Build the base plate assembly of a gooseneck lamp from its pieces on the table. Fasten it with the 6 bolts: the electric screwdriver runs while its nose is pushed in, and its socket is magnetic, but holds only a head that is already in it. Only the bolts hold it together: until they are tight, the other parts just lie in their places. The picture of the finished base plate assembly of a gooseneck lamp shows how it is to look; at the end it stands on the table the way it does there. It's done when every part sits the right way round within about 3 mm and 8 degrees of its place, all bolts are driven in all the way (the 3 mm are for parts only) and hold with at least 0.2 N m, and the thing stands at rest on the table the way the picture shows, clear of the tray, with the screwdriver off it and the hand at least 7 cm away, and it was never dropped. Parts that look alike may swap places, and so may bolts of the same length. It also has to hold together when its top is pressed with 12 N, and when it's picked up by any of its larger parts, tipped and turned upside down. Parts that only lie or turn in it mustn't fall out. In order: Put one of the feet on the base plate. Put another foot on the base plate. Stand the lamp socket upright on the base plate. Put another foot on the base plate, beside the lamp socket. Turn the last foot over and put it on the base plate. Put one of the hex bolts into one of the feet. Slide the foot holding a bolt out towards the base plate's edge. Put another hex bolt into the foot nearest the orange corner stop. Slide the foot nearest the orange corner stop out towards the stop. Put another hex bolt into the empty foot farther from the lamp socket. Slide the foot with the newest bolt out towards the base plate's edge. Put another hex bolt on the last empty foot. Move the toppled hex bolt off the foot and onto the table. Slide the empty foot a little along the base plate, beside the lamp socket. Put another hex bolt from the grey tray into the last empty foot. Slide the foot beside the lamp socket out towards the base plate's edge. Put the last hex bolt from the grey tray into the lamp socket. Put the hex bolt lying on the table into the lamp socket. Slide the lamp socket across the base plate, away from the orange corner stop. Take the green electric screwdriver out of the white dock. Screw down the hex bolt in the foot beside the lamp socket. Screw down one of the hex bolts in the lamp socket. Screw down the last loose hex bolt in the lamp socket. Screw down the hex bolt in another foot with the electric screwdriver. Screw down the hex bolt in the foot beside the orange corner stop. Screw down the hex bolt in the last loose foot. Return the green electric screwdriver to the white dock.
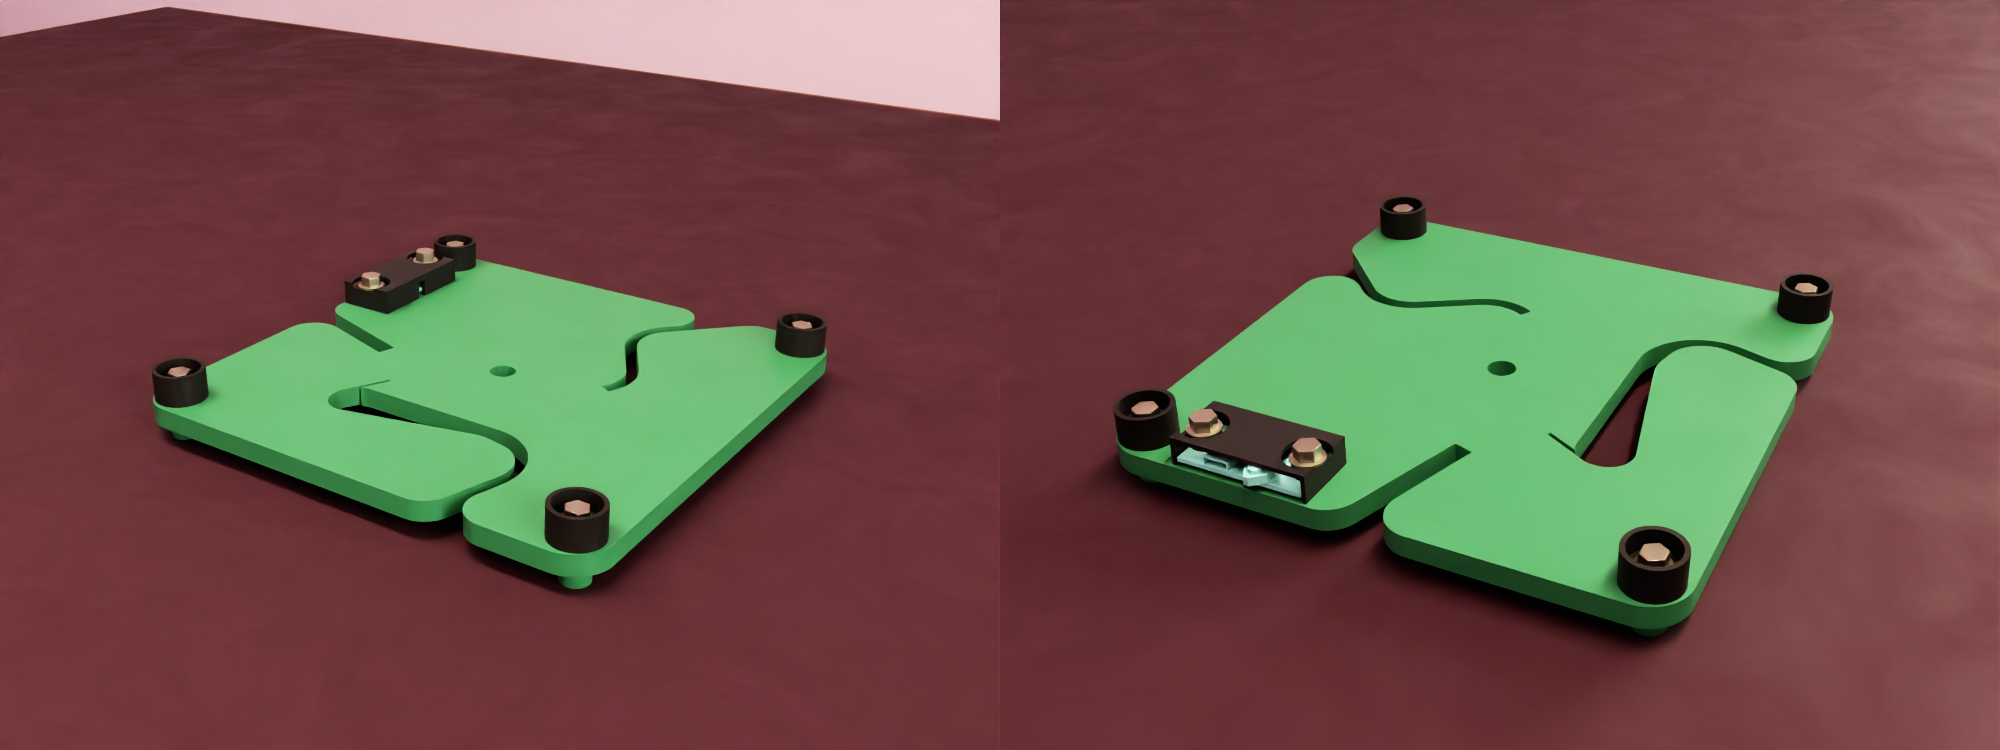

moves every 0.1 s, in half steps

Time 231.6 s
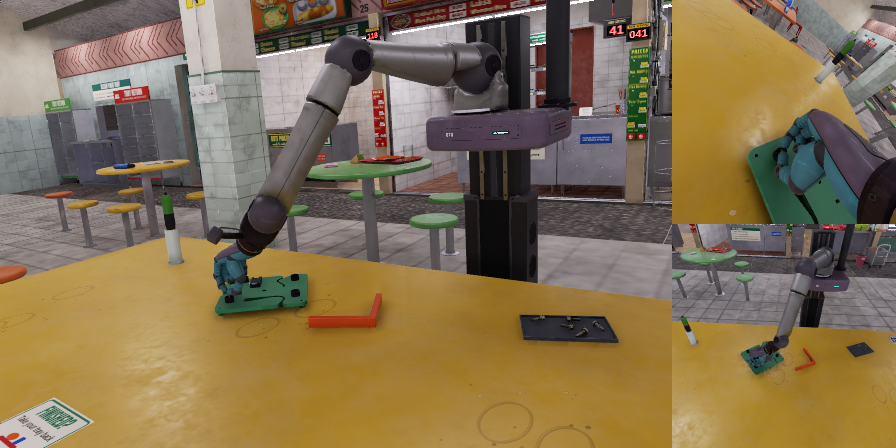C513 R430599527484599502434488574000t517534607i519556609m506543571r490540564l479540557e507481529

Rt500494501i499506500
Rt499491499i498514499m500500501r500500501l500500501
Rt500493499m500500502
Ri499507499r500500502l500500502
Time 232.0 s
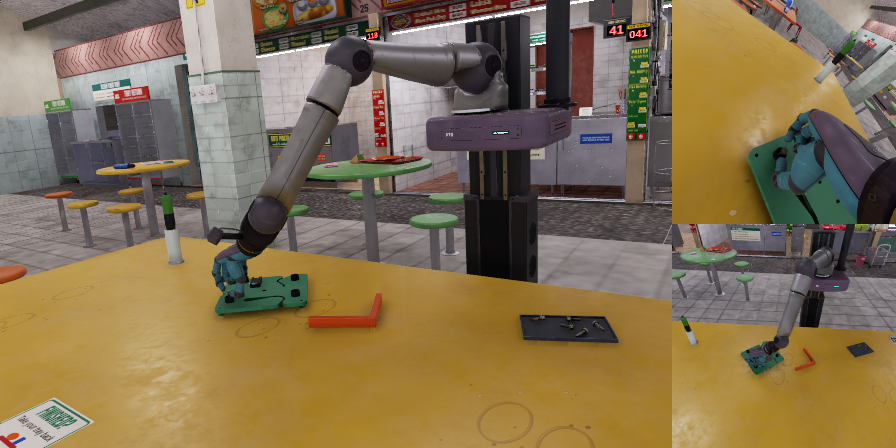C513 R430599527484599502434488574016t517525606i517569608m506543573r490540565l479540558e507481529

hold
Rm500500501
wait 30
R502500501499500497500
R502502501498500492500
R501506503497500486500
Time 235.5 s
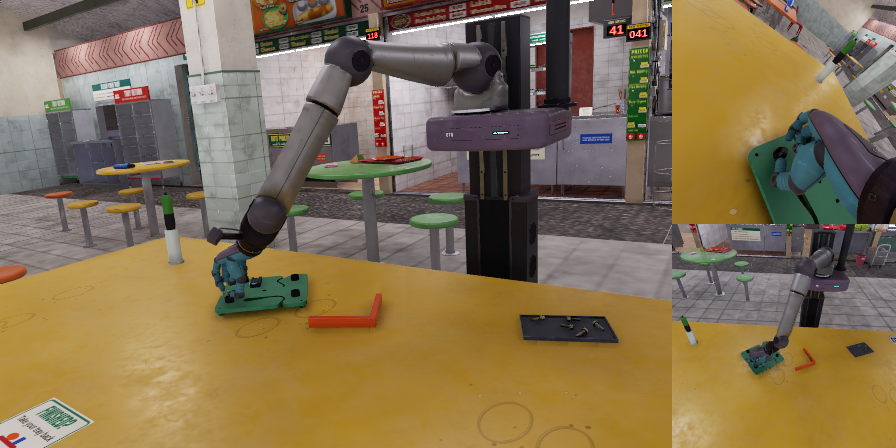C513 R430599527485599501434489574017t517524606i517569608m506543574r490540566l478540559e507481529

R499510504498500482500
R499512504497500479500
R499512504499500480500
R501514503498500484500
